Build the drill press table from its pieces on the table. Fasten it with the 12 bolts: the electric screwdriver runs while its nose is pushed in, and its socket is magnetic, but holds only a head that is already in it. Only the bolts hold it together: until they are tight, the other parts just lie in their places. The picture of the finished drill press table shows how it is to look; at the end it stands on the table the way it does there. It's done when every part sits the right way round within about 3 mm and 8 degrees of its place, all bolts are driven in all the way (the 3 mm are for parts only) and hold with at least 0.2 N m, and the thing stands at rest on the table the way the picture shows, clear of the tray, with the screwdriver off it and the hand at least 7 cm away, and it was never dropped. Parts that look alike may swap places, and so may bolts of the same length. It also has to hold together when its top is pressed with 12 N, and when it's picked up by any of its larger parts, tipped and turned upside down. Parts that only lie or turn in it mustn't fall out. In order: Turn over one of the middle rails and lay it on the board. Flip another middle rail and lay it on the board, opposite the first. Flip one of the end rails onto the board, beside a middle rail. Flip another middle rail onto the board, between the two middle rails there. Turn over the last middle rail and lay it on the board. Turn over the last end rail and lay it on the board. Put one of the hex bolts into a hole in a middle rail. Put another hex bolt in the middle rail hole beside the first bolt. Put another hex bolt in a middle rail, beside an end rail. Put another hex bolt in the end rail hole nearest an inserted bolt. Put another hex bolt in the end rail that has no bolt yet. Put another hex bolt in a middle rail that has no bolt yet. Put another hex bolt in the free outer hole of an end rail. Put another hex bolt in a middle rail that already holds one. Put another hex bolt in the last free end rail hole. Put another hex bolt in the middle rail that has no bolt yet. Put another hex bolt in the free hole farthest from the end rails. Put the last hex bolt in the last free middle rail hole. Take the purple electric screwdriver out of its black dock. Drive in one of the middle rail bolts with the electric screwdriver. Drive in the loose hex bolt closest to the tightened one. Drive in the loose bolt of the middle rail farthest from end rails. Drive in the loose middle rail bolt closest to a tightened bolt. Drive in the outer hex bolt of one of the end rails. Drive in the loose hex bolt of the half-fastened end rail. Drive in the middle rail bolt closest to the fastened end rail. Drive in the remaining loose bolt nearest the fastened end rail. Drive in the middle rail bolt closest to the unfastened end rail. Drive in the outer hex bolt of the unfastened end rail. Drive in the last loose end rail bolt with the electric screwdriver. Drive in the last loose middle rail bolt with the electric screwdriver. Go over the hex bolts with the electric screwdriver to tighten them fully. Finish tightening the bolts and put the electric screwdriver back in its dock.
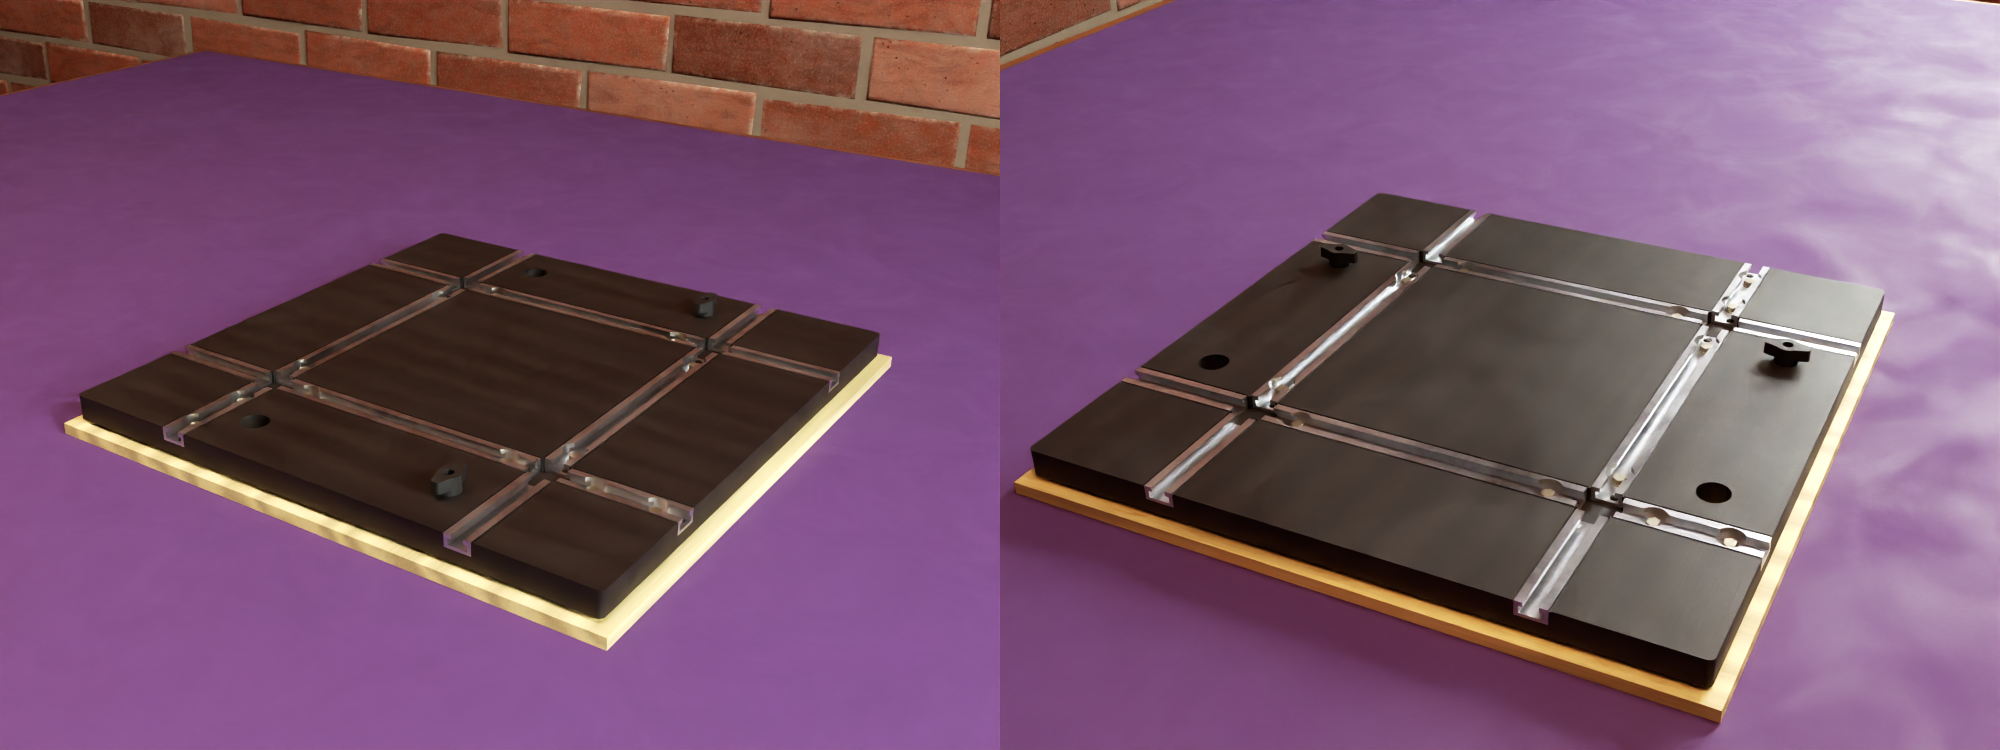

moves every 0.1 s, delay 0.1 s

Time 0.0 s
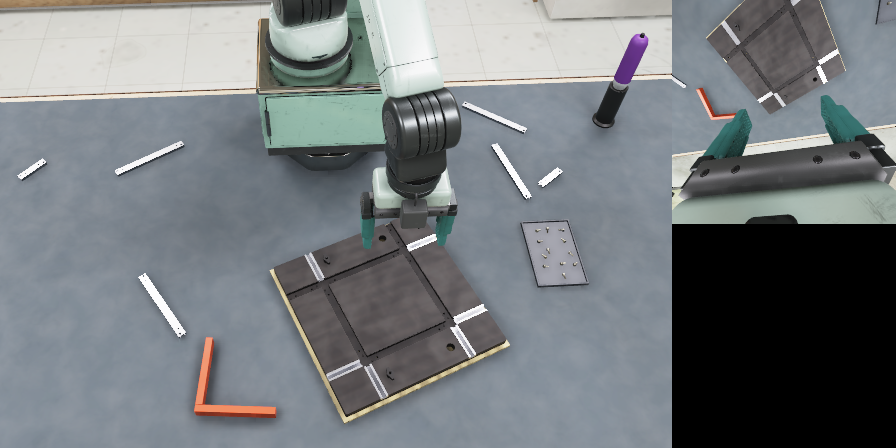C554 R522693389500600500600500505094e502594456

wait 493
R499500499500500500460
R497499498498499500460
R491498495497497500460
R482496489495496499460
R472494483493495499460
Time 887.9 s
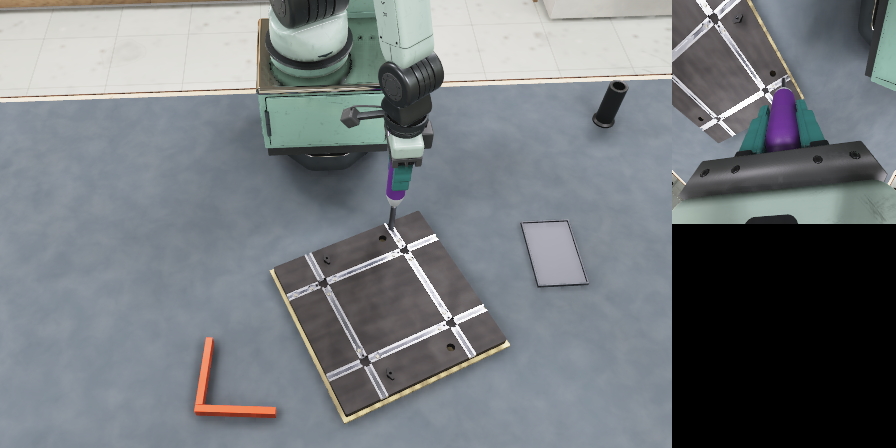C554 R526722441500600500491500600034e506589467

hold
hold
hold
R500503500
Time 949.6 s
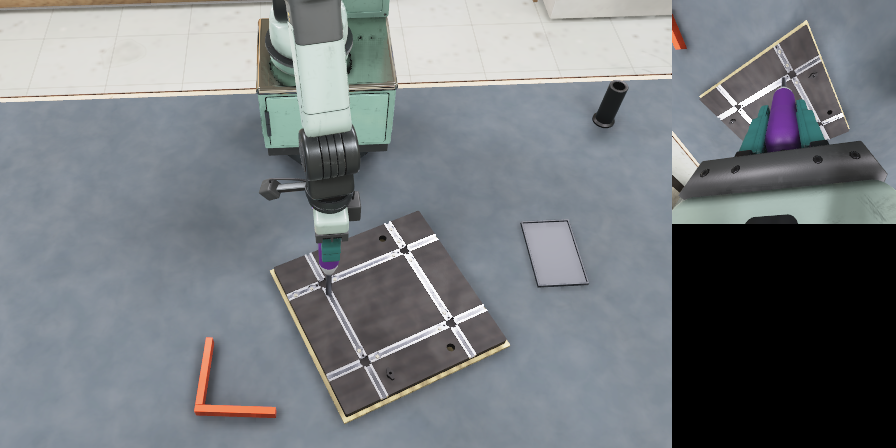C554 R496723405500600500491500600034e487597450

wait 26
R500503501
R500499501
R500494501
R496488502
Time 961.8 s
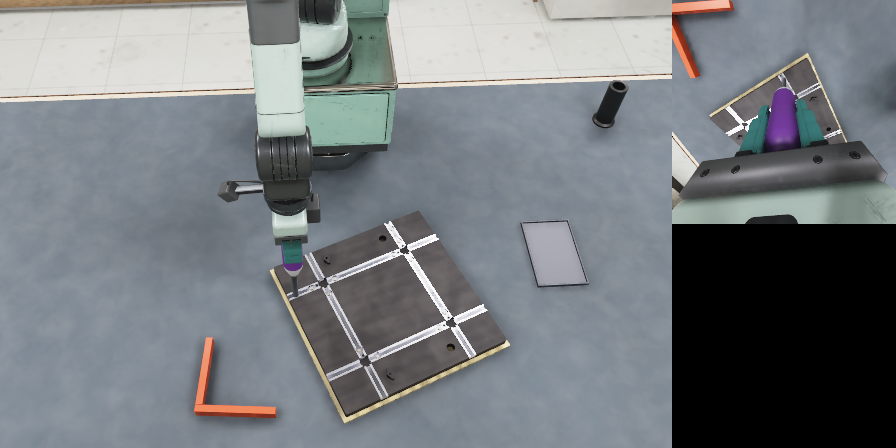C554 R481723404500600501491499600034e479597450

hold
hold
hold
hold
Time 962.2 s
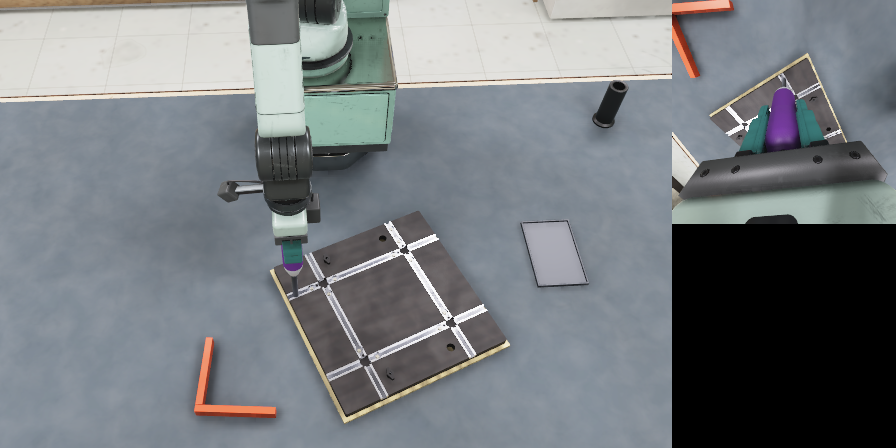C554 R481723404500600501491499600034e479597450

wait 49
R500500501e504500500
R501494501
R507486503
R514478506
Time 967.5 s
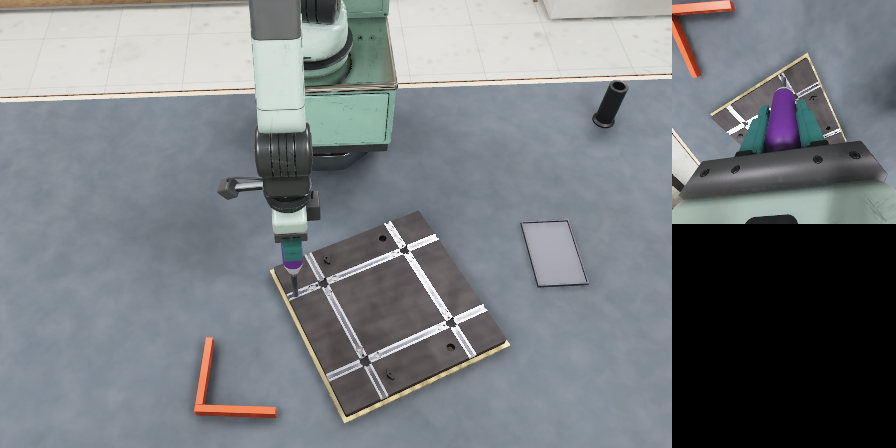C554 R482720405499600501491499600034e481595452

R525479510
R534486515
R533495515
R527501513
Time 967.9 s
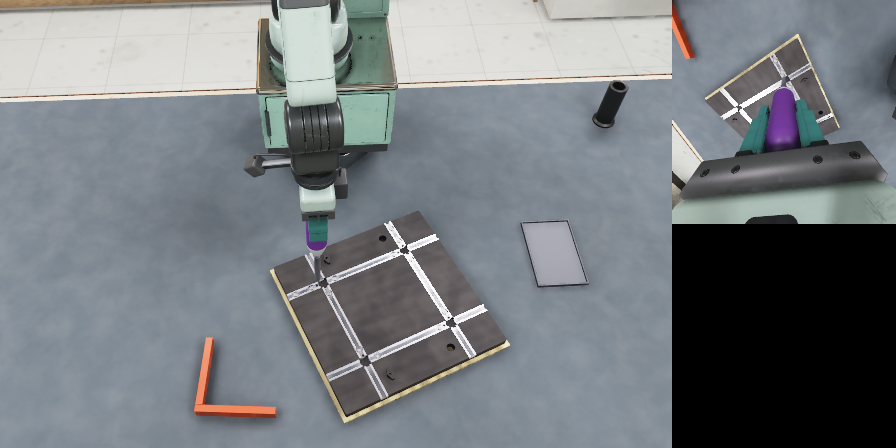C554 R493714410500600500491500600034e485591458

R517504508
R510504504
R505502502
hold
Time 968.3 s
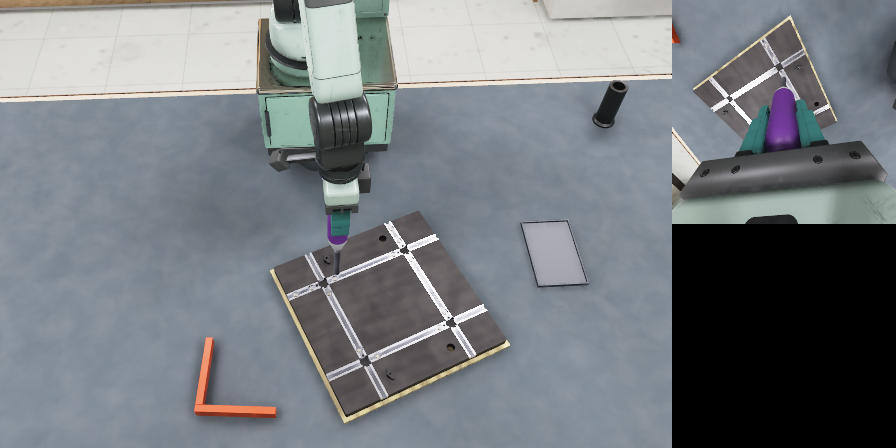C554 R500716413500600500491500600034e489591459

hold
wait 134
R499497499
R497494499
R489493496
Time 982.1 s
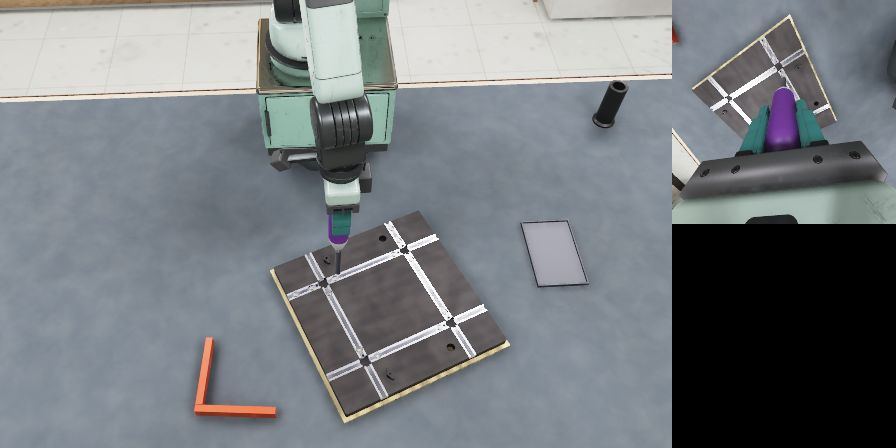C554 R500715413500600500491500600034e489590459

R480496491
R477502490
R480509491
R486510493
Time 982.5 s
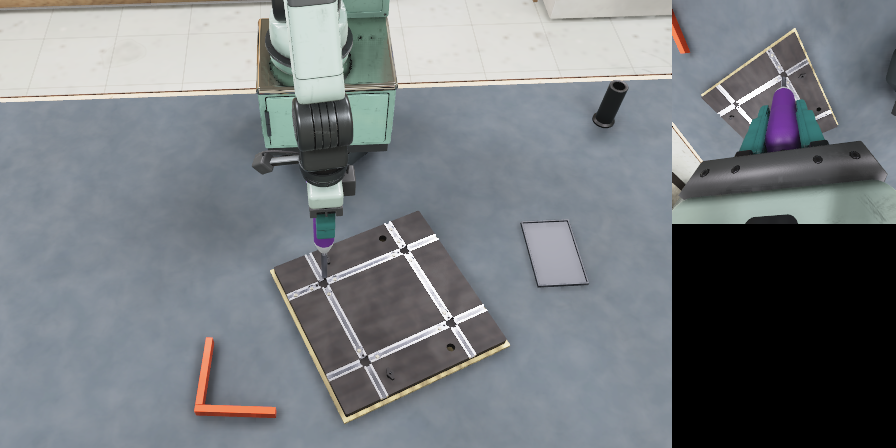C554 R492715409500600500491500600034e484592457

R492507496
R496505498
R498505500
R499505501
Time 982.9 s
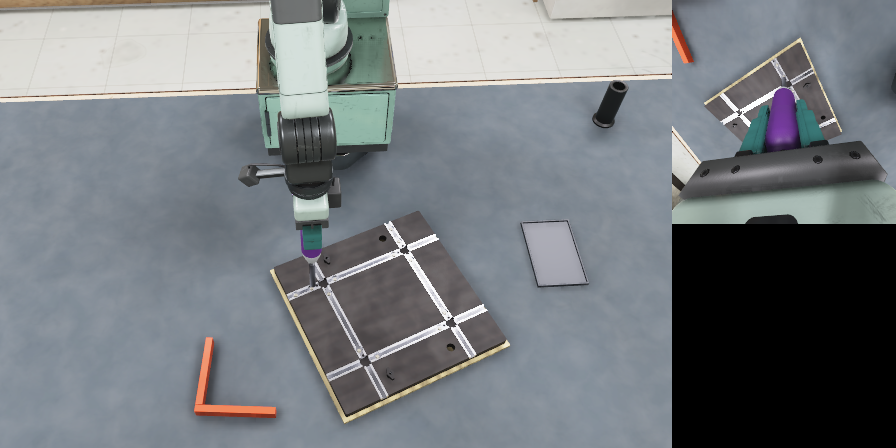C554 R488719408500600500491500600034e483594454

R500505501
R501504500
R500503500
R500502500
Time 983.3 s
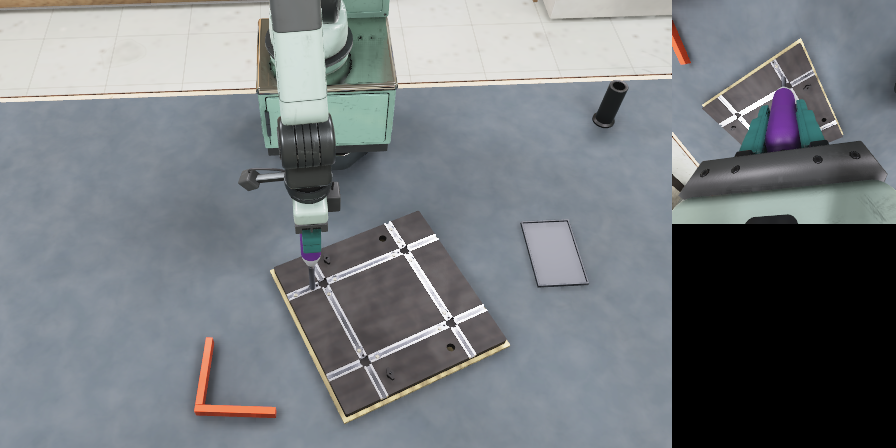C554 R488721408500600500491500600034e483595453

R500504500
R500505500
R499505501
R500505501
